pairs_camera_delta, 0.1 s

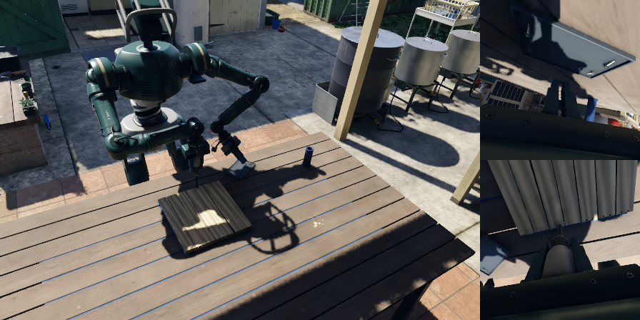R -191 33 1518, -5 80 60, -87 26 -42, 34. L 17 3 1714, 63 76 15, 38 -47 80, 6. Base. Camera 1104, 6 -79 -61

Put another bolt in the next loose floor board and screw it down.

R: position x=+0 y=+4 z=+3 rotation rx=+0.2 ry=+0.2 rz=+0.0 grip=-10 | L: position x=-16 y=-8 z=-17 rotation rx=-8.8 ry=-12.3 rz=+0.3 grip=-6 | base forward=+0 left=+0 turn_left=+0.0
